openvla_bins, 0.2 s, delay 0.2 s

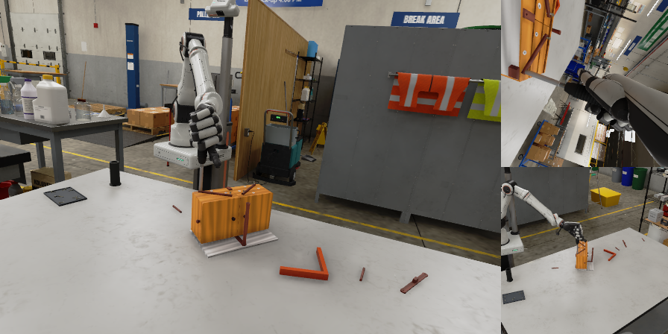R -195 -57 802, -59 48 -65, 79 21 -57, 0, tips 91 137 113, 31 54 101, 7 51 78, -17 53 69, -42 61 68. Base. Camera 503, 10 -95 -30

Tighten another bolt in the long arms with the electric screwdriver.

128 128 128 128 128 128 0 128 128 128 128 128 128 128 128 128 128 128 128 128 128 128 128 128 128
